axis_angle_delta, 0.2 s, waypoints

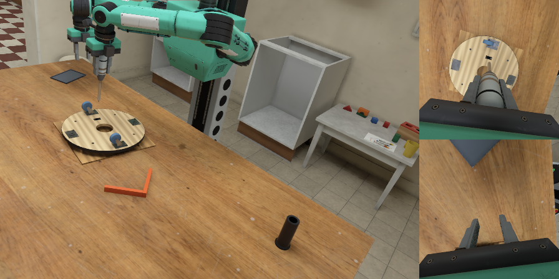R 492 -292 180, 0 3 -100, -99 17 1, 40. L 606 10 251, -1 -10 -99, -100 7 0, 35. Base. Camera 1305 999 752, -71 -47 -52, -63 75 19

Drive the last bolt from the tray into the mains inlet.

right position: 0.1 -0.7 0.2; rotation: -0.95 0.16 -0.28 1.0
left position: 1.0 -2.3 -3.4; rotation: 0.77 -0.06 0.63 5.4; gripper: 0.0
base: 0.0 0.0 0.0
